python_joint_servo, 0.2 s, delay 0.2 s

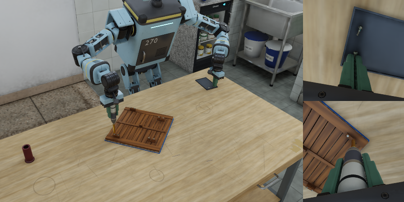R joints 82 71 -61 81 -99 90 7, 483 -542 178, 1 1 -100, 2 -100 -1, 31. L joints 55 64 -65 115 -121 77 -46, 366 328 15, 0 0 -100, -100 10 0, 2. Torso joints 461. Base. Camera 1628 -1096 1143, -67 47 -57, 56 83 3
right.servo_j([1.424, 1.233, -1.069, 1.415, -1.731, 1.572, 0.127])
right.gripper.move(0.031)
left.servo_j([0.965, 1.112, -1.138, 2.009, -2.109, 1.339, -0.802])
left.gripper.move(0.002)
torso.move(0.461)
base.move(0.000, 0.000, 0.000)

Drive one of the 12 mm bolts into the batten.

right.servo_j([1.431, 1.215, -1.069, 1.407, -1.739, 1.578, 0.134])
right.gripper.move(0.001)
left.servo_j([0.964, 1.111, -1.139, 2.008, -2.111, 1.338, -0.802])
left.gripper.move(0.000)
